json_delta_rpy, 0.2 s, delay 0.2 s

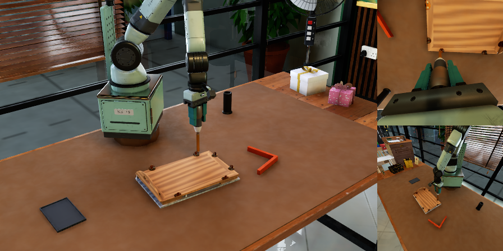R 288 -168 173, 0 0 -100, -62 -79 0, 37. Camera 485 -1601 875, -14 88 -45, 99 15 -2

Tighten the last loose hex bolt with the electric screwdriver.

{"arm": {"position": {"x": 4.5, "y": -7.2, "z": 9.0}, "grip": 0.29}}
